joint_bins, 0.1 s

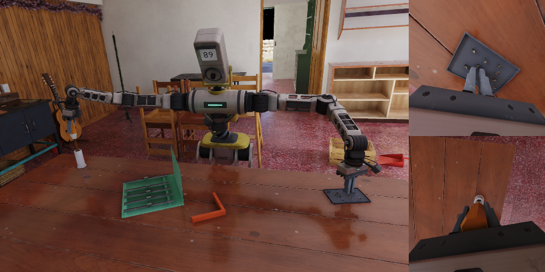R joints 104 89 -78 53 -114 98 -151, 286 -756 984, 9 -25 -96, -94 -34 0, 33. L joints 95 91 -111 79 -87 74 23, 331 597 786, 0 0 -100, 57 -82 0, 8. Torso joints 324. Base. Camera 1347 304 1417, -89 -27 -37, -26 96 -6

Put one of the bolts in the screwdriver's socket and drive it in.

131 125 132 125 123 132 125 52 128 128 128 128 128 128 128 21 128 128 128 128
